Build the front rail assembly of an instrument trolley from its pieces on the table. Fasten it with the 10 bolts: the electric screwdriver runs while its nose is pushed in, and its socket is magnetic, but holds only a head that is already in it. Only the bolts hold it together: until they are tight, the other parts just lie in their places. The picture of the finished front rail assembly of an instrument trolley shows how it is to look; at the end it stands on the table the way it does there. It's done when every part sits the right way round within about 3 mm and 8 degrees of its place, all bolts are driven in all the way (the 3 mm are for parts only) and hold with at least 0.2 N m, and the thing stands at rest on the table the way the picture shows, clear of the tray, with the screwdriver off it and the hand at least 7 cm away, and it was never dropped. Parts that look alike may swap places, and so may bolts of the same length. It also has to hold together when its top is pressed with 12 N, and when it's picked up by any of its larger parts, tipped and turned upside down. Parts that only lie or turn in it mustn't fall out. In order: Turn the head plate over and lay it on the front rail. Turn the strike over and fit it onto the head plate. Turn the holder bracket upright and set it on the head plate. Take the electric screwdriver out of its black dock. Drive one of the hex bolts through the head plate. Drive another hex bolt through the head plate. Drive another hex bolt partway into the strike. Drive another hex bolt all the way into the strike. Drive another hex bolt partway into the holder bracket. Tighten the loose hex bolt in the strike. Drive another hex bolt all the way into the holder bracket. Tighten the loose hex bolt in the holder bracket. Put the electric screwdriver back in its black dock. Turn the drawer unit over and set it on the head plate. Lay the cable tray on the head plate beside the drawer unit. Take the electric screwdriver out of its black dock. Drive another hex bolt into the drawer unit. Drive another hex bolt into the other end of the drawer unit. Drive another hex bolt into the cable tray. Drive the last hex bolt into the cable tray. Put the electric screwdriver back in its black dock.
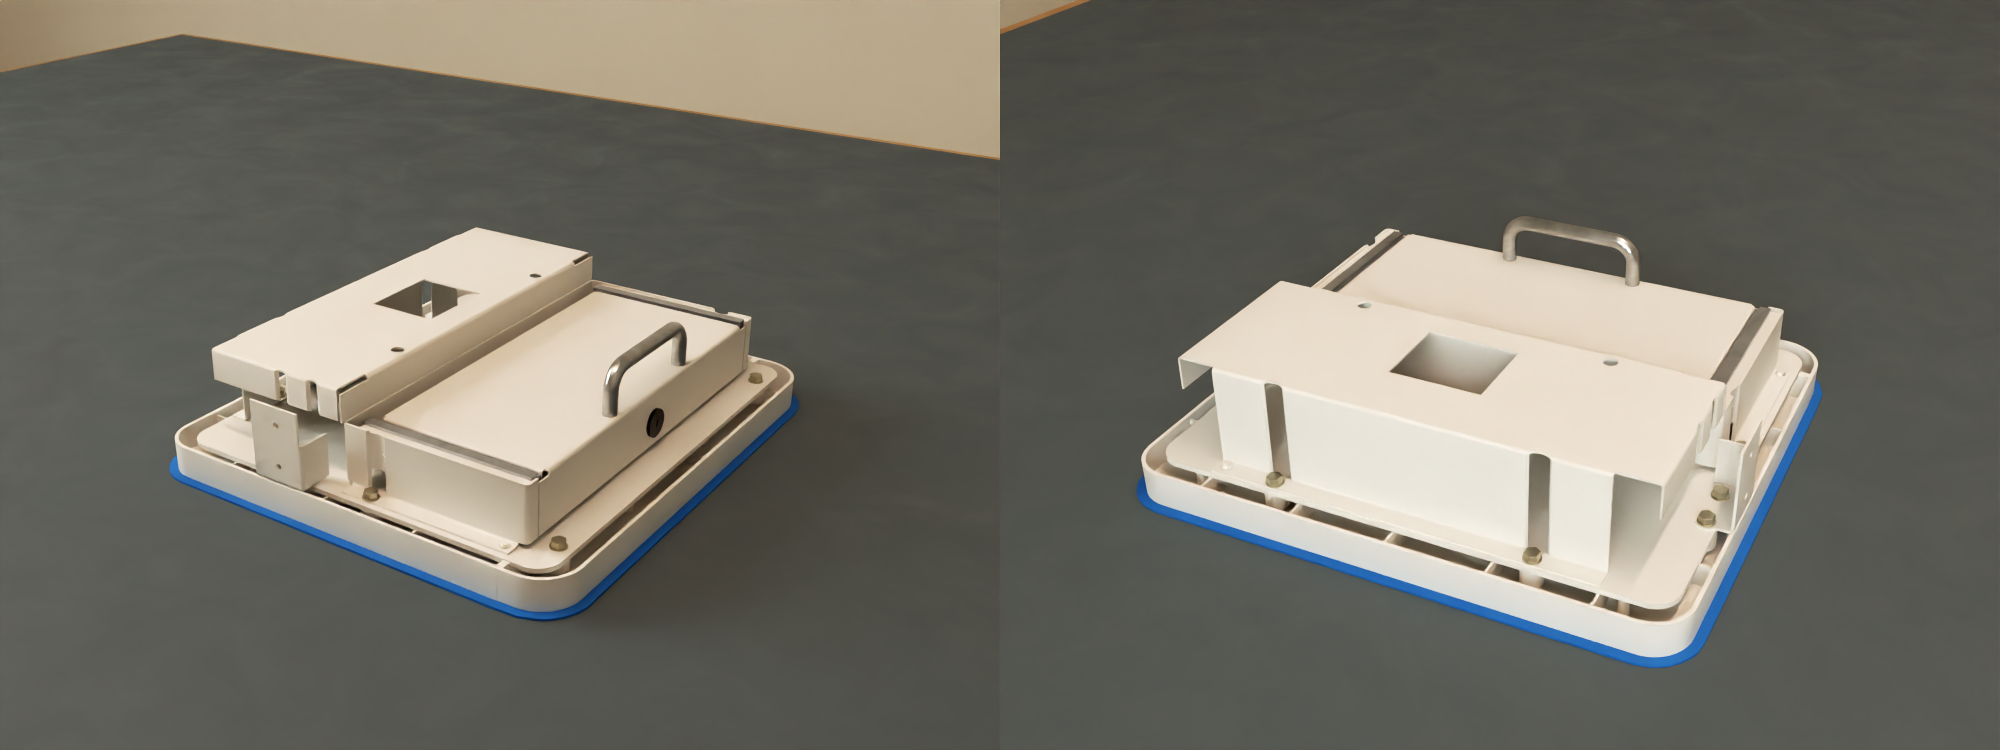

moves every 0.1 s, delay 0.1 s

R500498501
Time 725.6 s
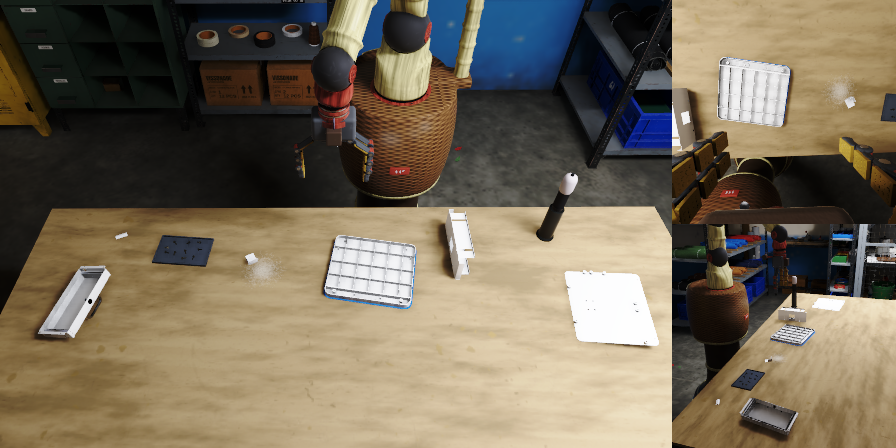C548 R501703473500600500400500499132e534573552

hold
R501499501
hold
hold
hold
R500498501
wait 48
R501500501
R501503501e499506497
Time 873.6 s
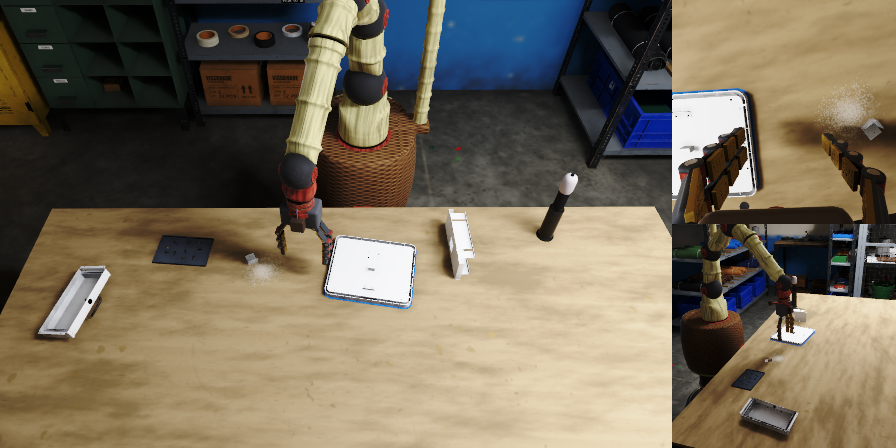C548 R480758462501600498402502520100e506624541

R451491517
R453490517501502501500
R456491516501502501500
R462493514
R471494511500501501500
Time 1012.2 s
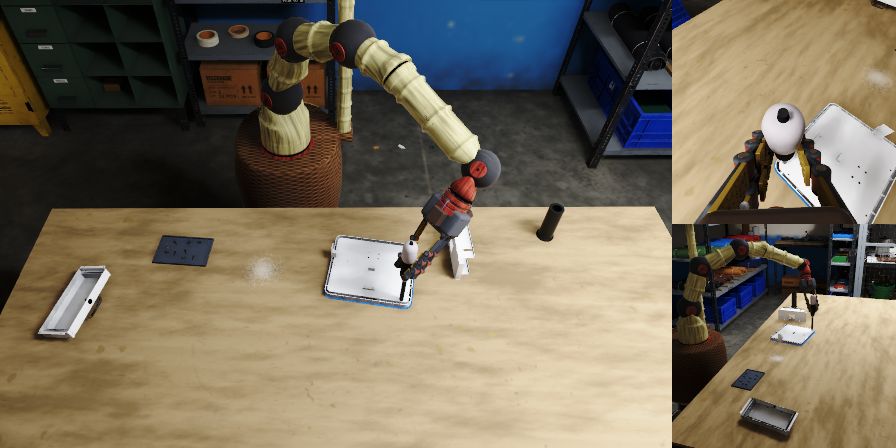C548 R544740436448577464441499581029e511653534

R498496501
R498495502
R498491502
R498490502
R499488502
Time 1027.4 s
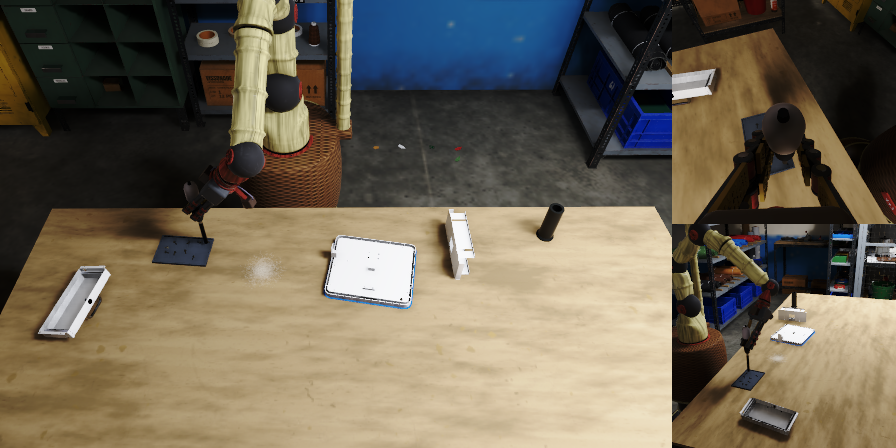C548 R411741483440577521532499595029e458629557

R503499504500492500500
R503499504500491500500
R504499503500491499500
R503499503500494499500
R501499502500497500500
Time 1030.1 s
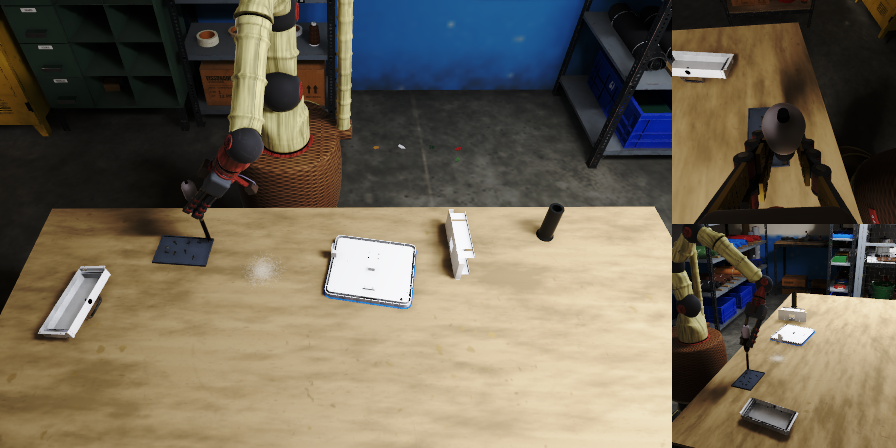C548 R409740482446583512507490599029e457626562

R472505481511485479500
R472506480510483477500
R474509481509482477500
R477511482507482477500
R480514482506482476500
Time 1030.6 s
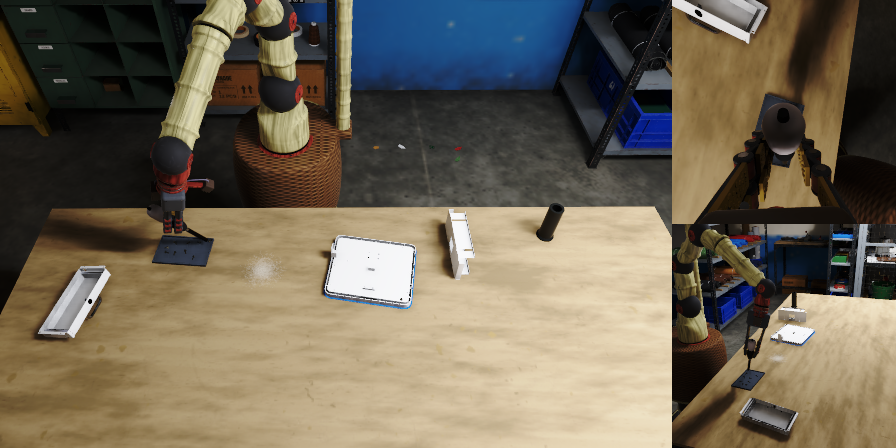C548 R397744472477596518474476594029e446628549

R482516483504481476500
R485516484503482477500
R489515486501483478500
R493513488500485480500
R496510492499489485500
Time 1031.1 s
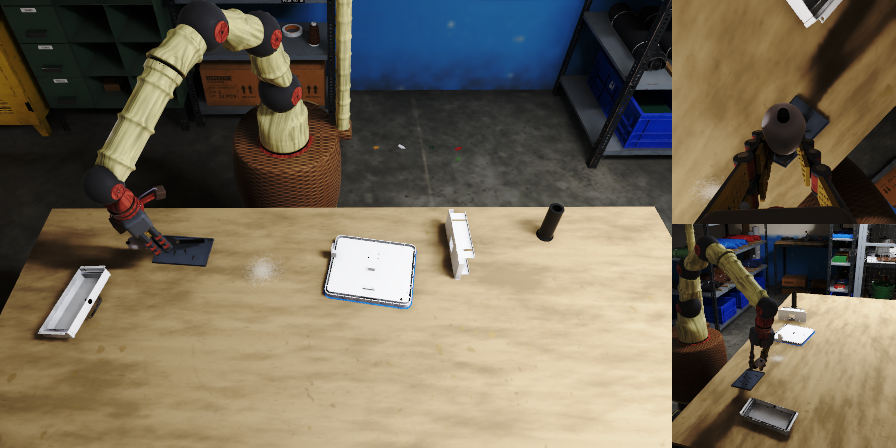C548 R389753463513596524438490578029e428640531

R498505496499493490500
R501500499
R501498500500499499500
hold
hold
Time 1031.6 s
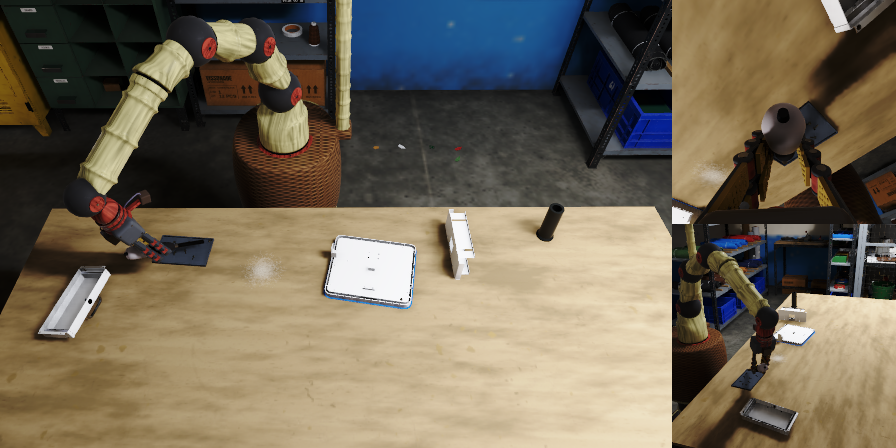C548 R389756461523594525430498572029e421647525

hold
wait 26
R502497502
R503498503
R504500504
R504500504
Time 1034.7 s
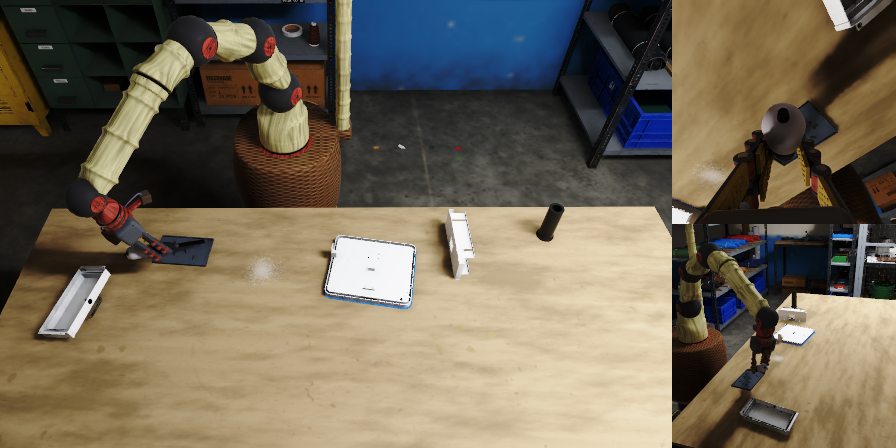C548 R389756461523594525430498572029e421647525

R504500504
R504499504
R504499504
R503499503
R503500502
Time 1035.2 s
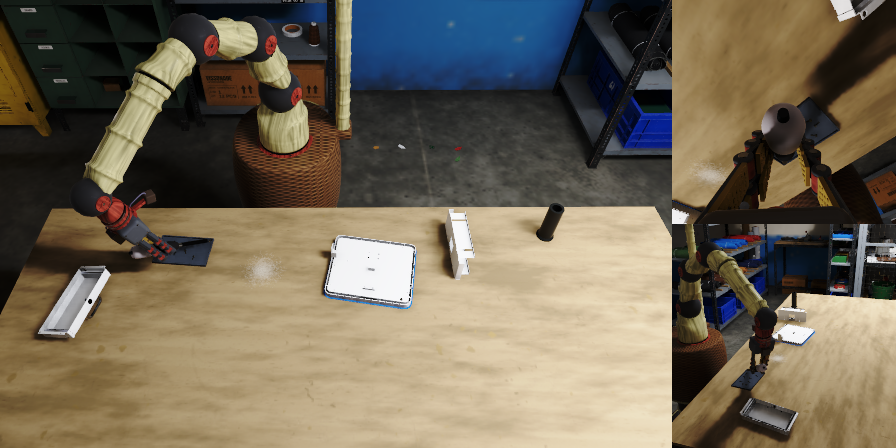C548 R391758463523594525430498572029e422646526

R502500501
R501500501
R501500501
R501501501
hold
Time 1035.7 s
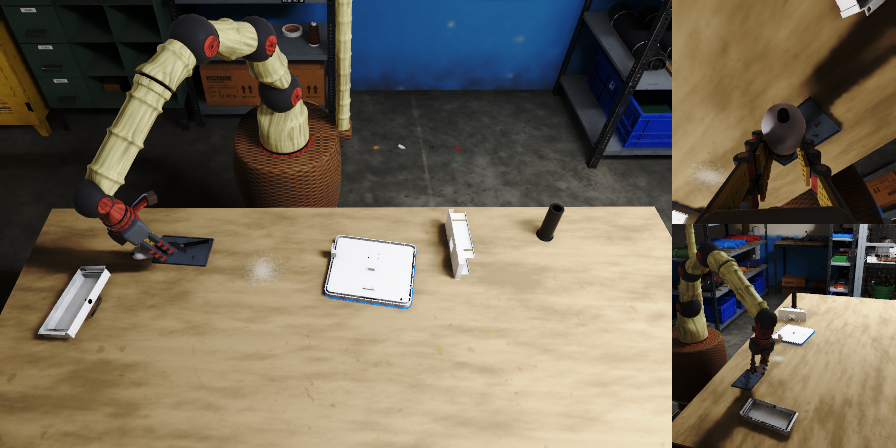C548 R391759463524594525430498572029e422646526

R501497501
hold
hold
hold
hold
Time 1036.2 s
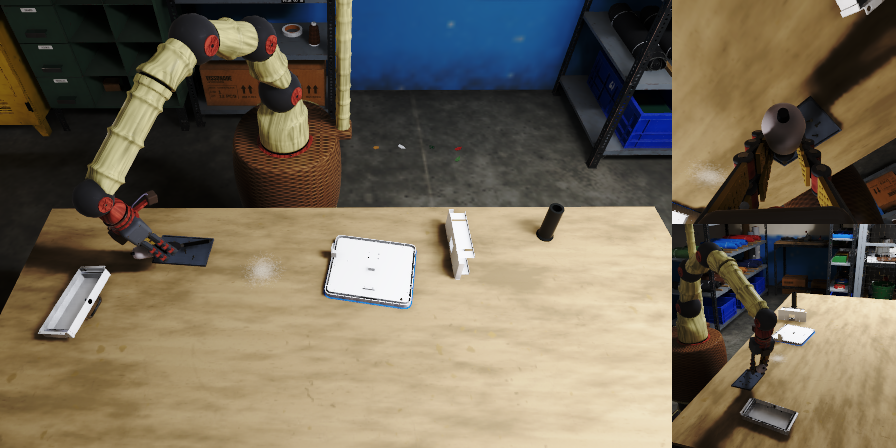C548 R391759463523594525430498572029e422646526

hold
hold
hold
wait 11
R502498501
R503499501
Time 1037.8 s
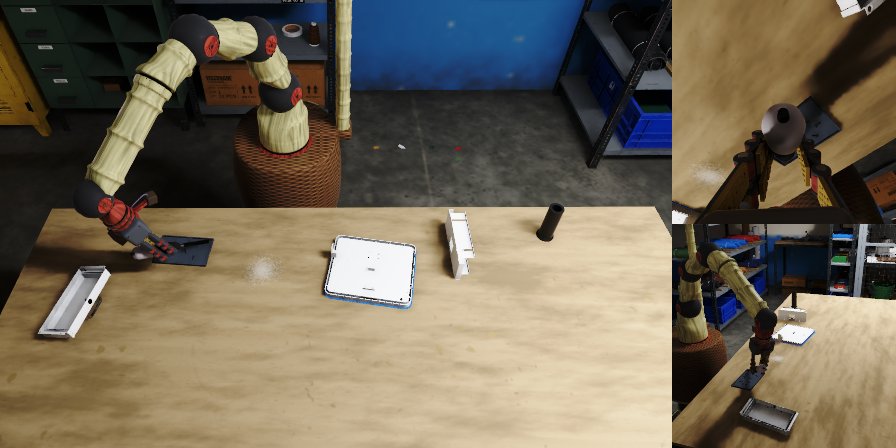C548 R391759463524594525430498572029e422646526

R503499501
R503499501
R504499500
hold
hold
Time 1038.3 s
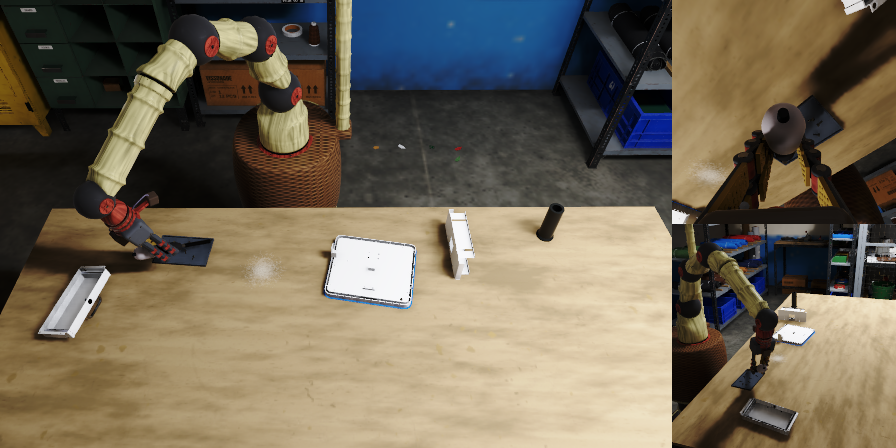C548 R392759463524594526430498571029e422646526

R500498502
R499498503
R499498504
R499498504
R499498504
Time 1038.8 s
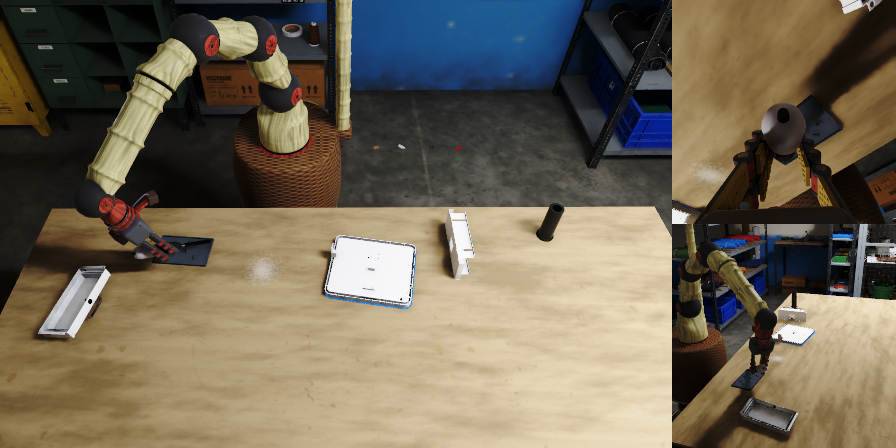C548 R392759464524594525431499572029e422646526

hold
hold
R501499501
R502498500
R503498499
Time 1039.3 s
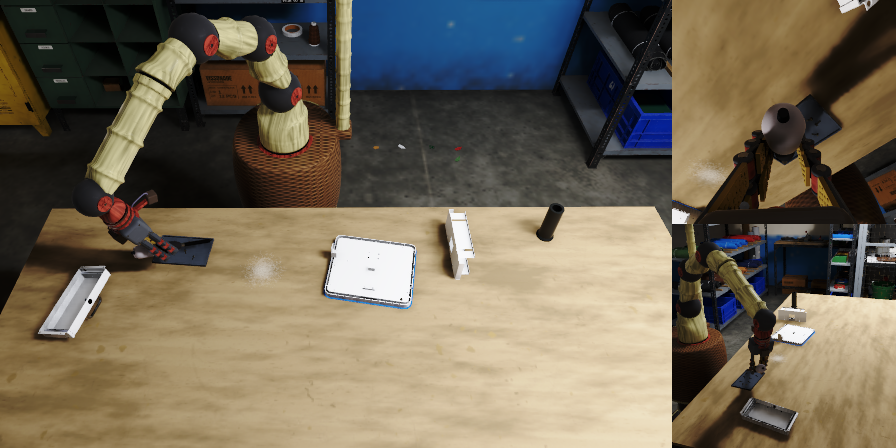C548 R392759464525594525431499572029e422646527

R503498499
R503499498
hold
hold
hold
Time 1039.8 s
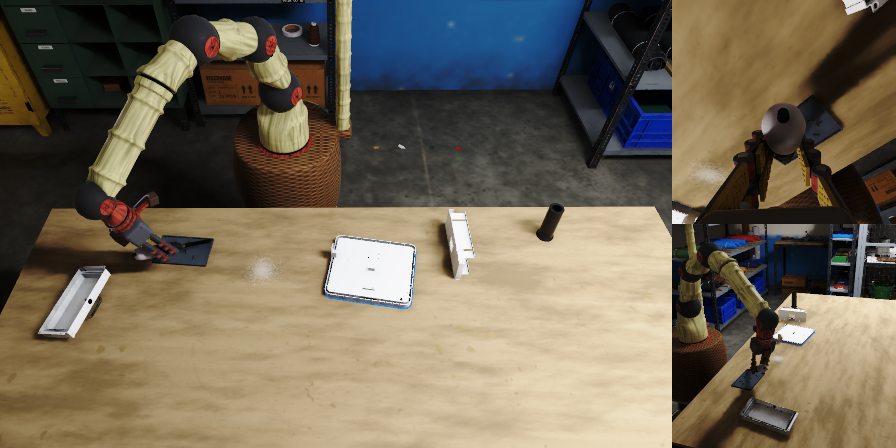C548 R392759463524593527430498571029e422647526

hold
hold
R501498500
R500497499
R499496498
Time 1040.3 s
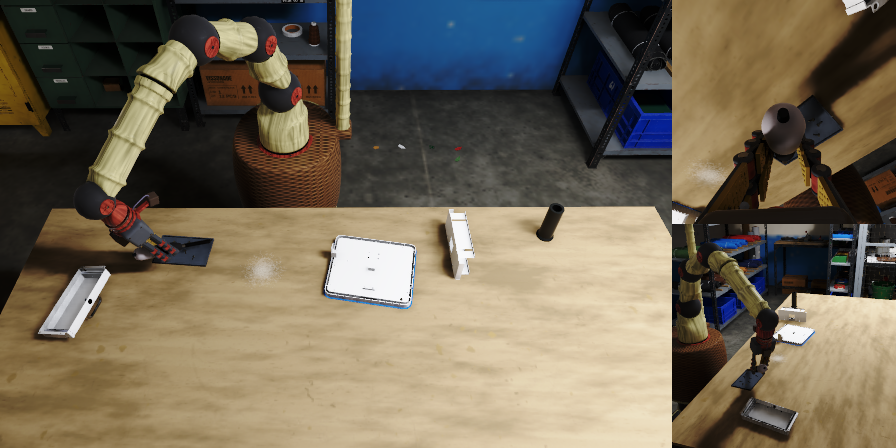C548 R392759463524594526430498571029e422646526

R498494498
R496493497
R495492496
R496492496
R498494497
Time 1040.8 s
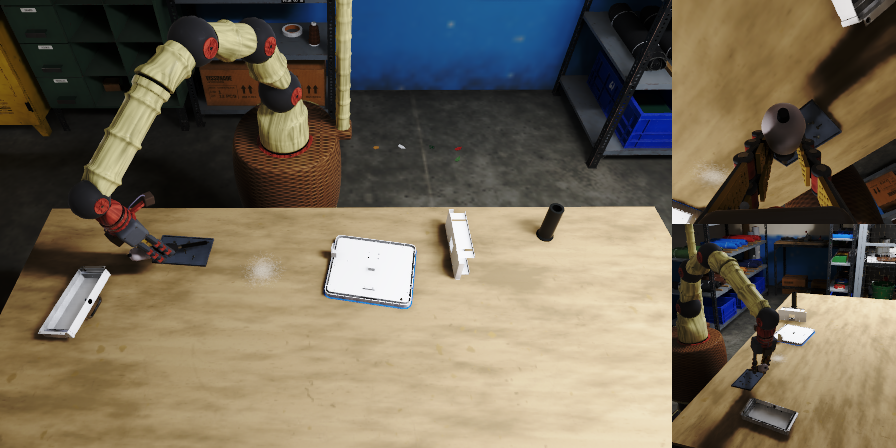C548 R390757461523594525430498572029e422647525

hold
hold
hold
hold
hold
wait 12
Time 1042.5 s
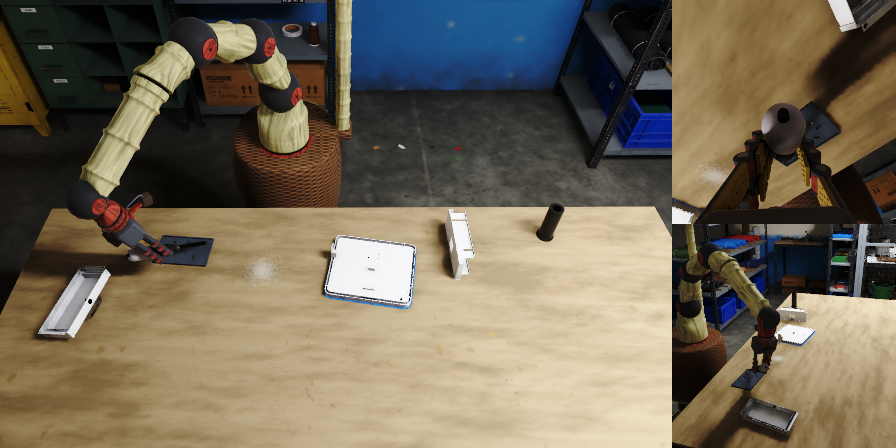C548 R390757460523594525430498572029e421647525

hold
hold
hold
hold
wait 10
R503493500499499499500
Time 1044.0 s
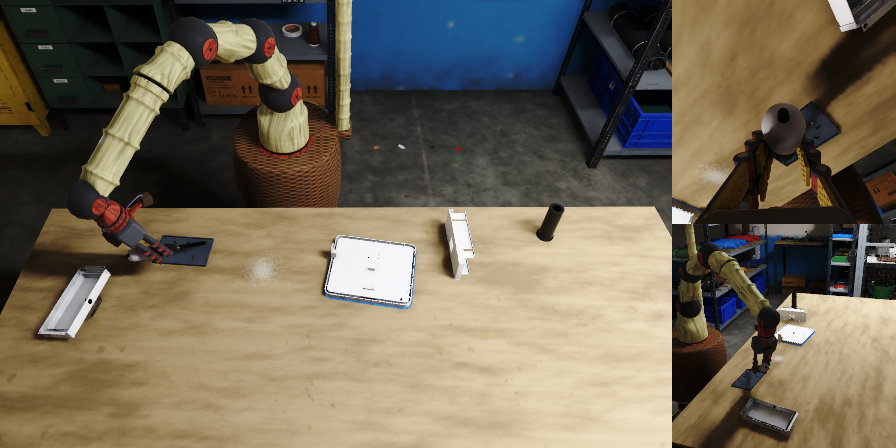C548 R390757460523594525430498572029e421647525

R508485497497496498500
R520483491494491496500
R536486485491486494500
R546489481488481492500
R550488479486479491500
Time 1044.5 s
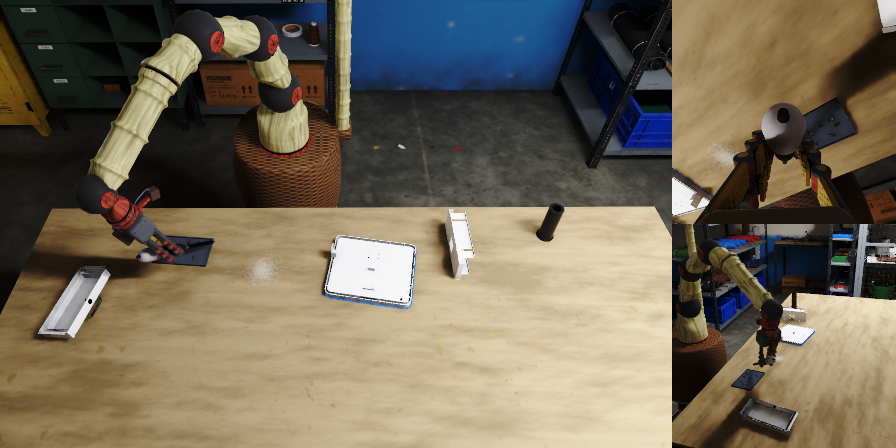C548 R401751455527594520420510559029e425644526

R551487480485479491500
R552486482485480492500
R552485484484479493500
R552483485484479493500
R553483487484479493500
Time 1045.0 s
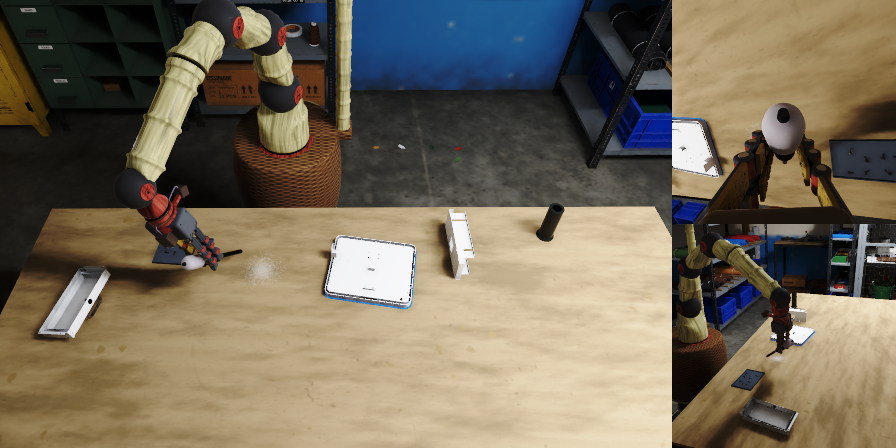C548 R428745446535594506407533518029e436638530

R554483489483479494500
R554483492483479495500
R553482494482479495500
R552482496481478496500
R552482499481478497500
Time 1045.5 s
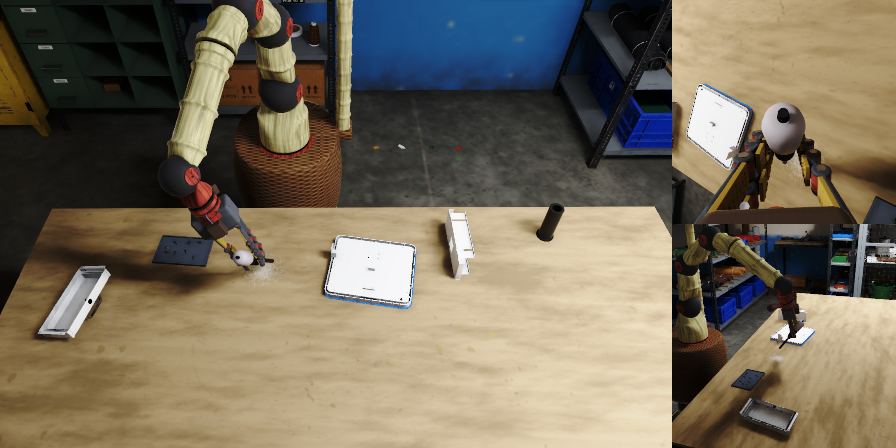C548 R456738441544590493413540470029e447633537

R553483502480478497500
R554483504479478498500
R554485506479478499500
R555486507478478500500
R552491508478479500500
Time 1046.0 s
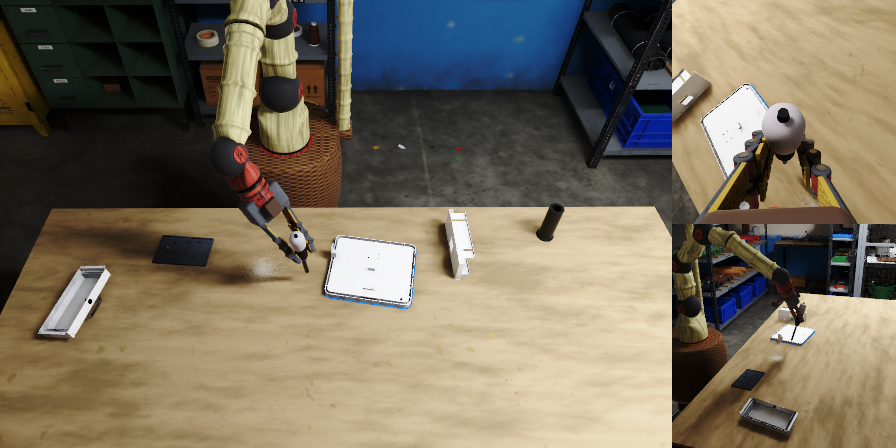C548 R485731442551583480436521426029e456628549

R546495510479481501500
R531503508485486500500
R512511504493493500500
R500511501
R498504500
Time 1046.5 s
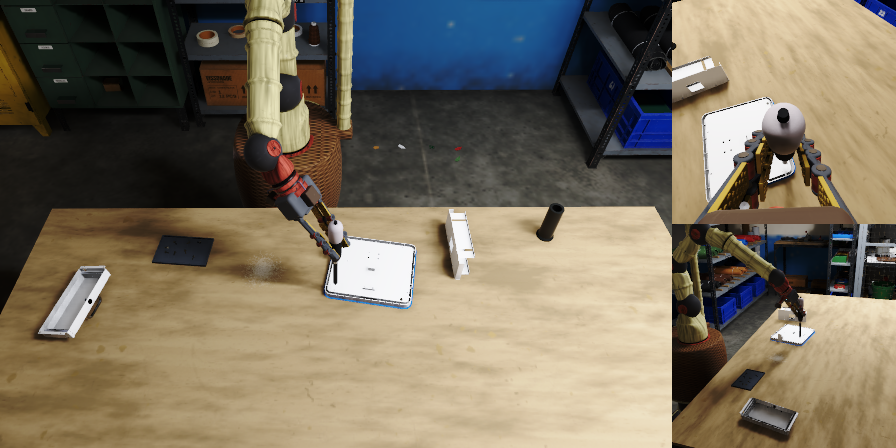C548 R502734445556578472456499410029e461629557

R498498501
hold
hold
R499498501
hold
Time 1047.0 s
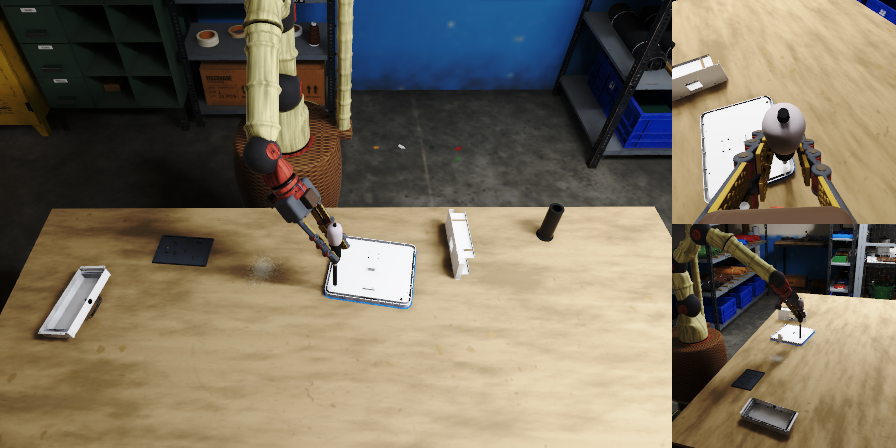C548 R502734445556578472456499410029e460629556

hold
hold
hold
hold
hold
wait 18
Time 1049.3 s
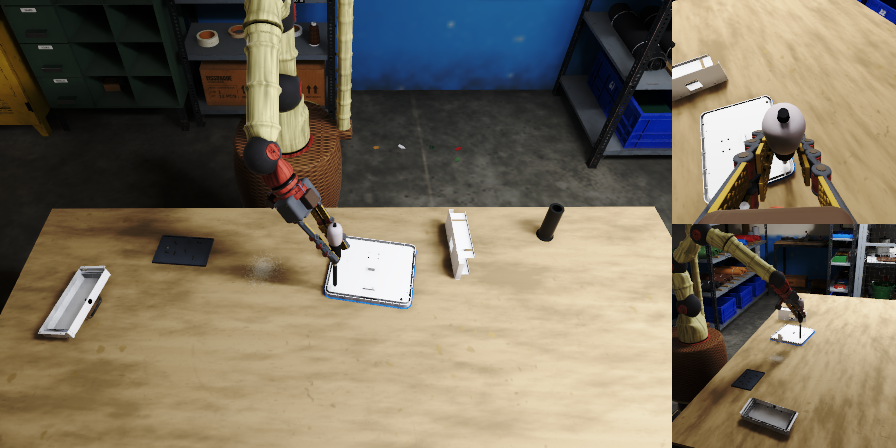C548 R502734445556578472456499410029e460629556

hold
hold
R499499501
R498503499
R498504499
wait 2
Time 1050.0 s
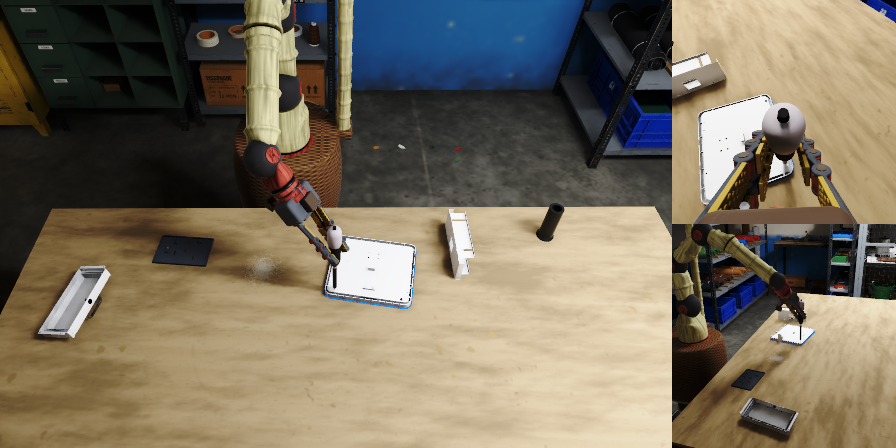C548 R502736445557578472456499410029e460630555

hold
R499498501
hold
hold
hold
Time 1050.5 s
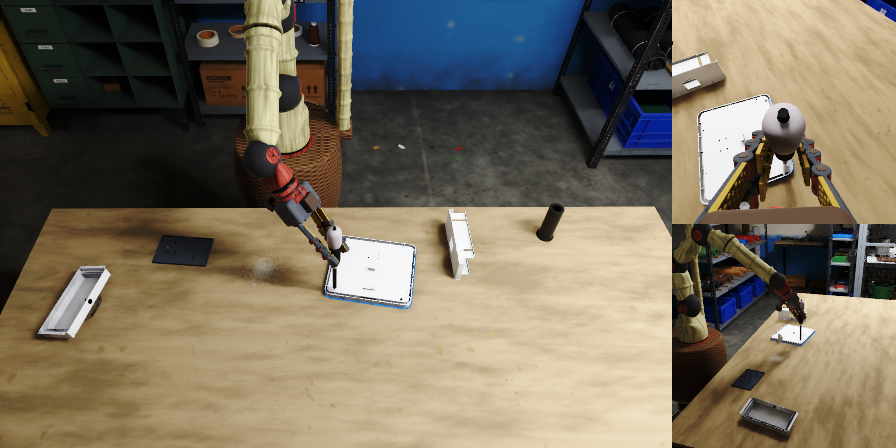C548 R502736445556578472456499410029e460630555

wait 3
R498499501
R498500501
R498500501
R499500501
R499501500
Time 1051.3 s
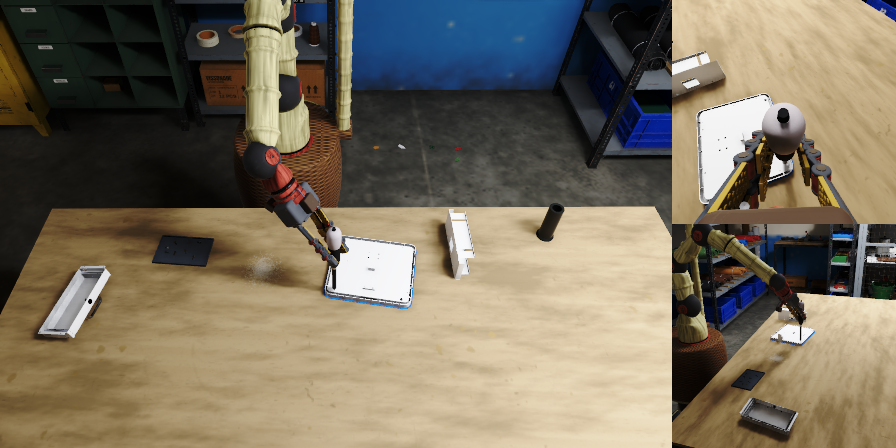C548 R501737444556578472456499410029e460630555

R500500500
R500499500
R500499501499500499500
R499500501
hold
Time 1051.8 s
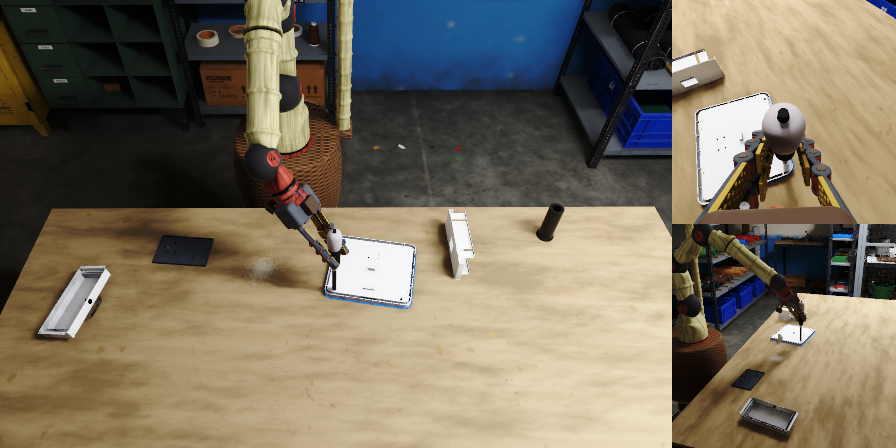C548 R502738444556578472456499410029e461630554

R500498500
hold
R500498501
R499498501499500499500
hold
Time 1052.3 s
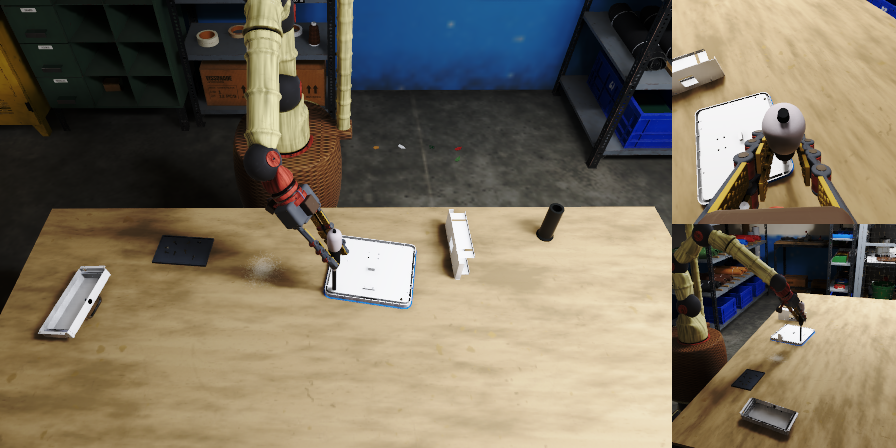C548 R502738444556578472456499410029e461630554

hold
hold
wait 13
R500498501
R501498500
R501498499
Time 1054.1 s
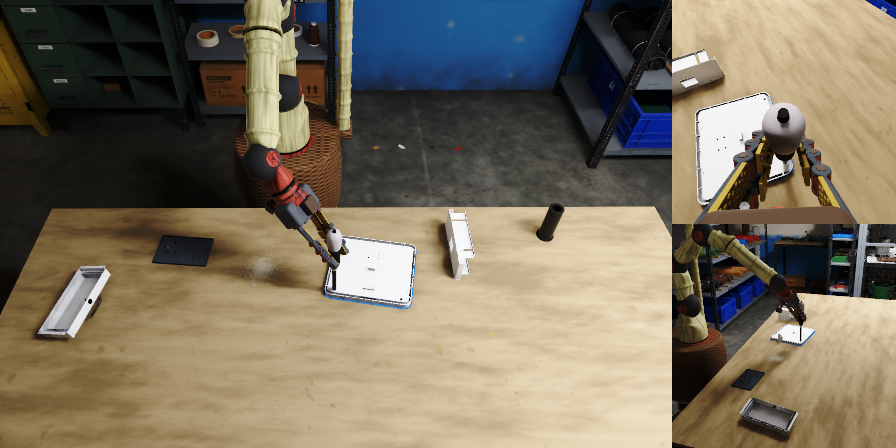C548 R502738444556578472456499410029e460631554

hold
hold
R499498502
R498498504
R500498503
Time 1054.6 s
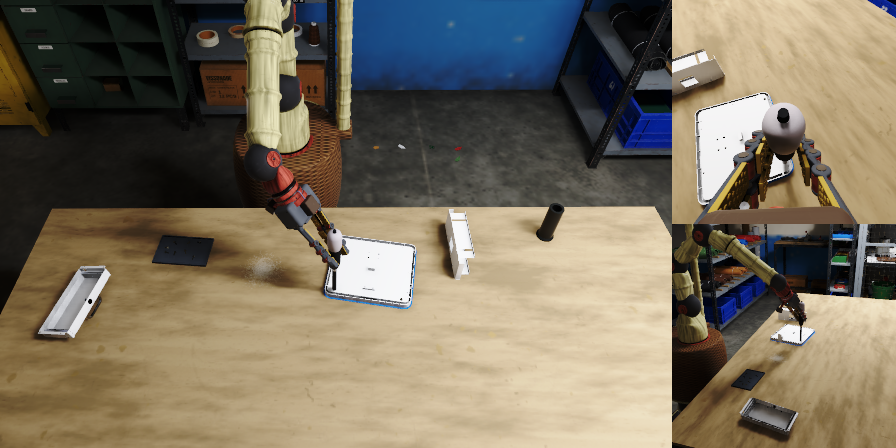C548 R502738444556578472456499410029e461631554

hold
R499499499
R497499498
hold
hold
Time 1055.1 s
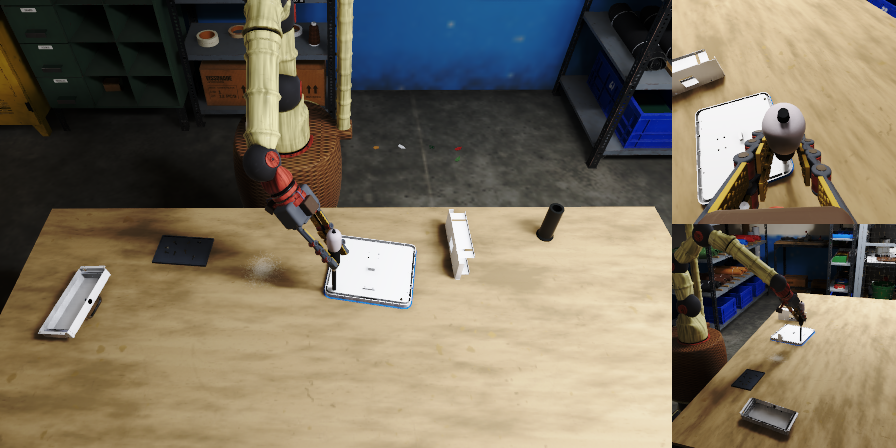C548 R501738444557578473456500410029e460631554

hold
hold
hold
hold
hold
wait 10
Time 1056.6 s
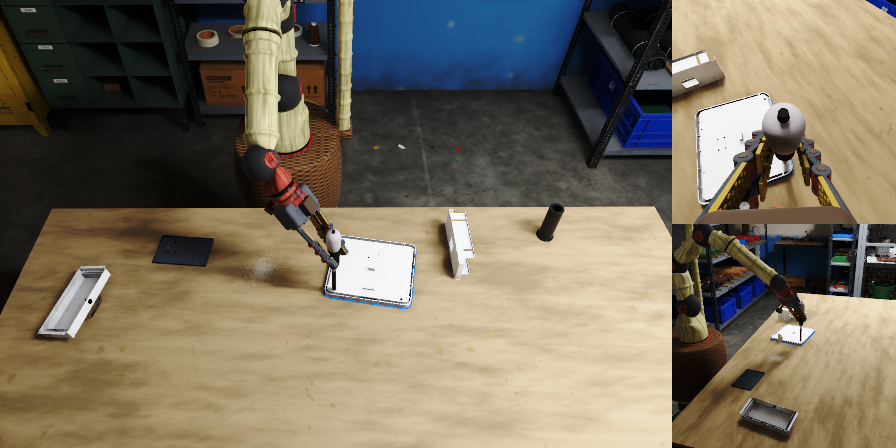C548 R501738444557578473456500410029e460631553

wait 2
R500500501
R501501502
R501502502
hold
R500502501
hold
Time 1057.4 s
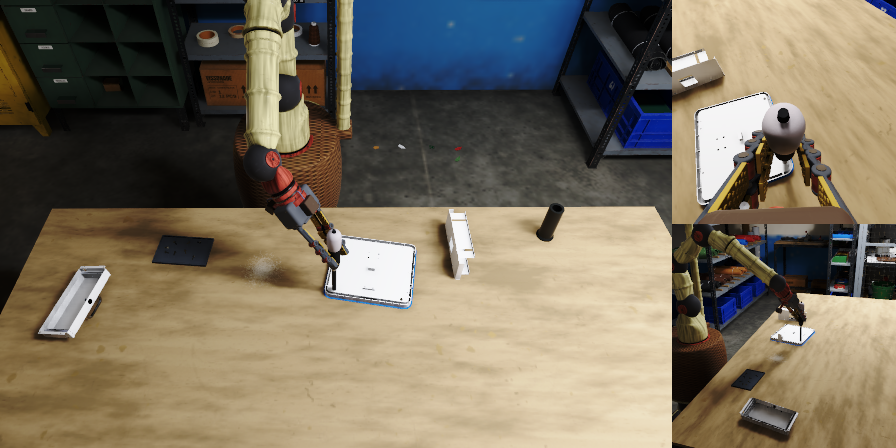C548 R502739444556578472456499410029e460631554

hold
R500502501
hold
R500502501
R500502500
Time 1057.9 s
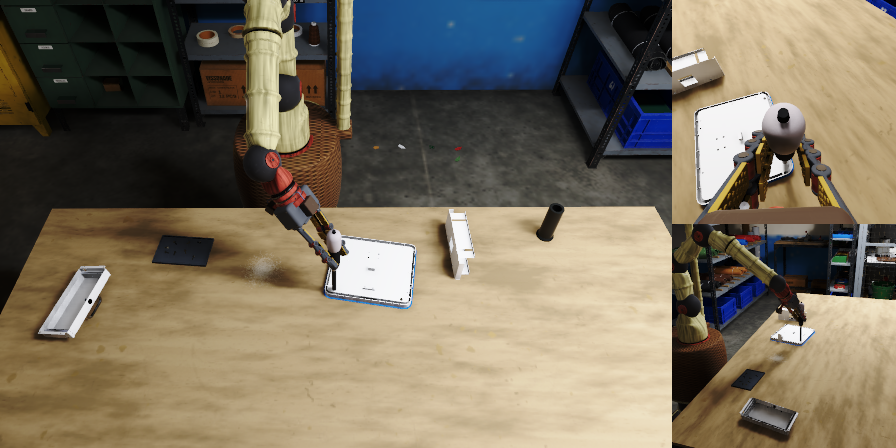C548 R501739444556578472456499410029e460631553

R500503500
hold
R500502501
hold
R500502501
